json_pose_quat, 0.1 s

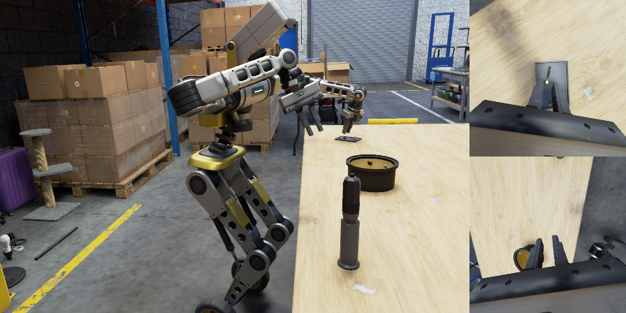R 408 -300 248, 43 0 -91, -78 -50 -37, 19. L 352 572 49, -30 18 -94, 53 85 0, 18. Base. Camera 649 -1258 467, -44 85 -28, 89 45 -6
{"right": {"position": [0.408, -0.300, 0.248], "rotation": [0.110, -0.846, 0.486, -0.188], "gripper": 0.019}, "left": {"position": [0.352, 0.572, 0.049], "rotation": [0.172, -0.272, -0.946, -0.048], "gripper": 0.018}, "base": [0.000, 0.000, 0.000]}

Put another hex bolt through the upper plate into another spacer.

{"right": {"position": [0.408, -0.299, 0.248]}, "left": {"position": [0.352, 0.573, 0.046]}}
